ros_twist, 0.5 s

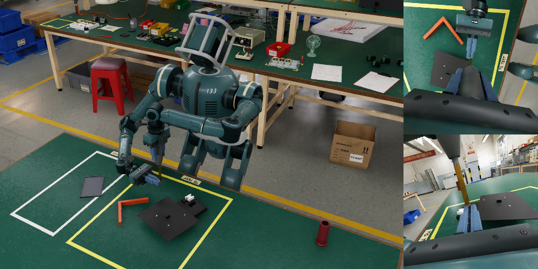R 451 -27 97, 9 100 -1, 100 -9 0, 3. L 448 -16 241, 0 0 -100, -98 17 0, 37. Base. Camera 1550 816 1202, -74 -42 -53, -49 87 -1

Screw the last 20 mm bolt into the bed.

right_twist: {linear: {x: 0.000, y: 0.000, z: 0.000}, angular: {x: 0.00, y: 0.00, z: 0.00}}
right_gripper: {position: 0.005}
left_twist: {linear: {x: 0.006, y: -0.002, z: 0.020}, angular: {x: 0.00, y: 0.00, z: 0.00}}
left_gripper: {position: 0.000}
cmd_vel: {linear: {x: 0.000, y: 0.000}, angular: {z: 0.000}}
